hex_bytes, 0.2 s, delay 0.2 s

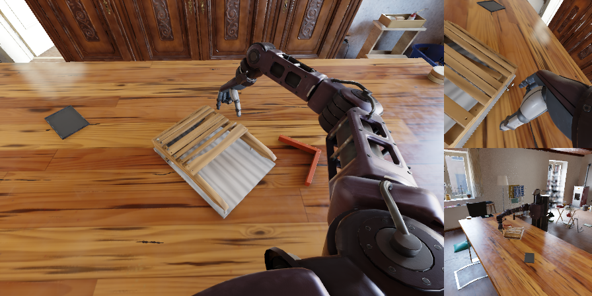R 20 448 496, -2 94 -33, -76 20 62, 53, tips 13 -5 105, 12 84 105, 5 36 62, -8 34 56, -18 32 50. Base. Head -24 53. Camera 504, 0 80 60, 100 0 0

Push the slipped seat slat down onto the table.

8477C871E8057FF84159A800800800800800800800800800800800800800800800800800800800800
